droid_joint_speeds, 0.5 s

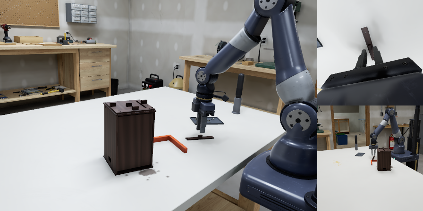R joints 0 29 107 1 44 120, 422 1 45, 0 1 -100, -86 51 0, 22. Torso joints 405. Base. Camera -118 867 436, 64 -71 -29, -73 -68 6

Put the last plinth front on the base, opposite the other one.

[0.00, 0.02, 0.01, 0.00, -0.03, 0.00, 0.80, 0.000, 0.000, 0.000, 0.000]
